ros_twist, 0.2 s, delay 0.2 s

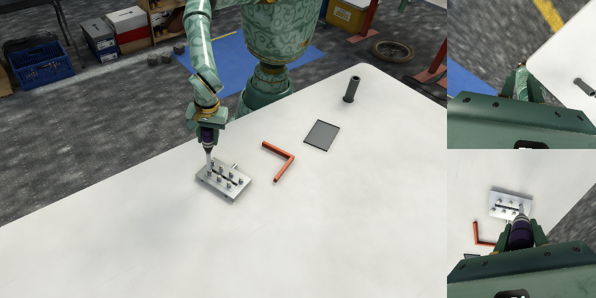R 265 -739 195, -1 0 -100, -87 -50 1, 37. L 399 361 267, 0 0 -100, 30 -95 0, 24. Base. Camera 758 -1227 911, -45 51 -74, 75 66 0

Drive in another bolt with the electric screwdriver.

right_twist: {linear: {x: 0.000, y: -0.001, z: -0.003}, angular: {x: 0.00, y: 0.00, z: 0.00}}
right_gripper: {position: 0.027}
left_twist: {linear: {x: 0.000, y: 0.000, z: 0.000}, angular: {x: 0.00, y: 0.00, z: 0.00}}
left_gripper: {position: 0.024}
cmd_vel: {linear: {x: 0.000, y: 0.000}, angular: {z: 0.00}}
